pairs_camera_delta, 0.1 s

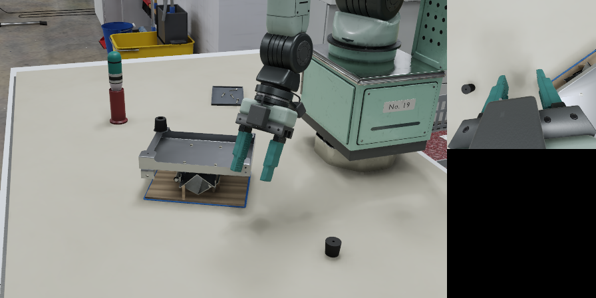R 52 38 981, -28 96 5, -83 -26 49, 52. Camera 591, 2 -89 -45

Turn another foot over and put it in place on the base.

position x=+43 y=+23 z=-18 rotation rx=-4.2 ry=-7.5 rz=-0.9
